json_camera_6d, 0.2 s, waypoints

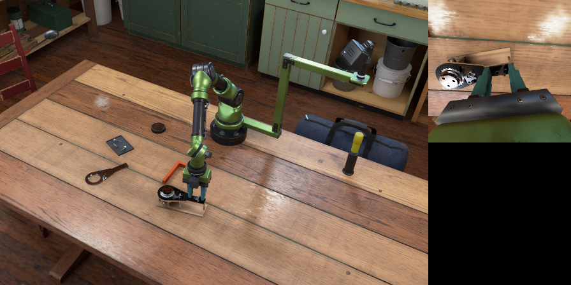R -64 194 1716, -3 76 65, 97 19 -18, 38. Camera 1348, 3 -76 -65
{"arm": {"position": [-0.064, 0.194, 1.716], "rotation": [0.257, -0.621, 0.740, 0.966, 0.185, -0.179], "gripper": 0.038}}

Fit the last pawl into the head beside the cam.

{"arm": {"position": [-0.063, 0.198, 1.718], "rotation": [0.268, -0.618, 0.739, 0.963, 0.192, -0.189], "gripper": 0.038}}
